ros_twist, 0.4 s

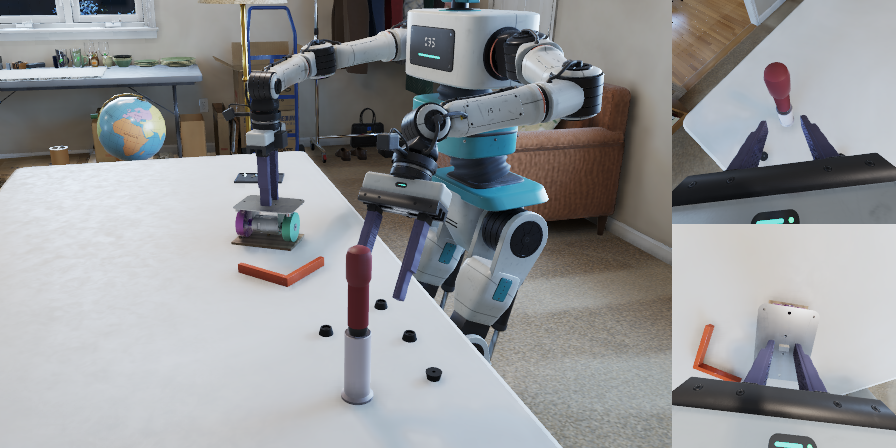R 564 9 108, -1 0 -100, -62 -78 1, 36. L 589 627 157, 46 34 -82, 59 -81 0, 61. Base. Camera 981 1400 572, -36 -87 -34, -92 39 0

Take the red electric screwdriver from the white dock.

right_twist: {linear: {x: 0.000, y: 0.000, z: 0.000}, angular: {x: 0.00, y: 0.00, z: 0.00}}
right_gripper: {position: 0.036}
left_twist: {linear: {x: 0.033, y: 0.021, z: -0.021}, angular: {x: 0.00, y: 0.00, z: 0.00}}
left_gripper: {position: 0.061}
cmd_vel: {linear: {x: 0.000, y: 0.000}, angular: {z: 0.000}}
